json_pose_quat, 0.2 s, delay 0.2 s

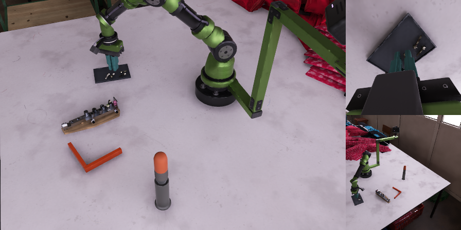R 348 -266 38, 0 0 -100, -76 65 0, 10. Camera 510 875 858, -25 -67 -70, -93 35 -1
{"arm": {"position": [0.348, -0.266, 0.038], "rotation": [0.001, -0.416, 0.909, 0.000], "gripper": 0.010}}

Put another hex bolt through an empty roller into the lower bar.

{"arm": {"position": [0.349, -0.266, 0.032]}}
